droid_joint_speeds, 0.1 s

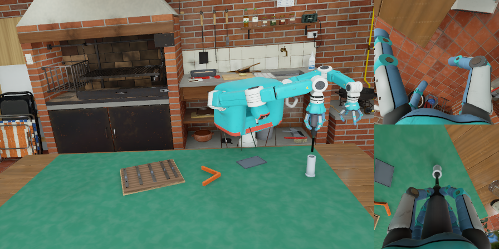R joints 106 20 -68 47 96 -103 73, 554 -37 1025, -2 0 -100, 93 -37 -2, 21, tips 0 -16 123, 16 0 123, 0 19 122, -18 0 123. L joints 41 100 -42 108 -81 81 -108, 380 502 892, 0 0 -100, -64 -77 0, 60, tips 0 37 117, 96 0 109, 0 -36 117, -96 0 109. Torso joints 366. Base. Camera 1448 -1147 1543, -85 41 -33, 45 89 -7

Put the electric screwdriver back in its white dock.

[-0.12, 0.04, -0.01, 0.16, -0.05, 0.09, 0.07, 0.94, 0.000, 0.000, 0.000, 0.000, 0.000, 0.000, 0.000, 0.000, 0.000, 0.000, 0.000, 0.000, 0.00, 0.00, 0.00, 0.00, 0.00, 0.00, 0.00, 0.53, 0.000, 0.000, 0.000, 0.000, 0.000, 0.000, 0.000, 0.000, 0.000, 0.000, 0.000, 0.000, 0.000, 0.000, 0.000, 0.00]
